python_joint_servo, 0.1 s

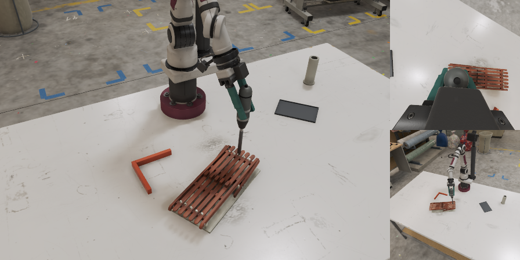R joints 7 3 127 23 35 -69, 377 18 217, 42 21 -88, 47 -88 1, 36. Camera 1057 -483 827, -69 35 -63, 45 89 0
arm.servo_j([0.124, 0.045, 2.225, 0.410, 0.612, -1.208])
arm.gripper.move(0.036)

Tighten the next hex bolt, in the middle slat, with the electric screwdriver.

arm.servo_j([0.126, 0.052, 2.232, 0.430, 0.600, -1.224])
arm.gripper.move(0.026)
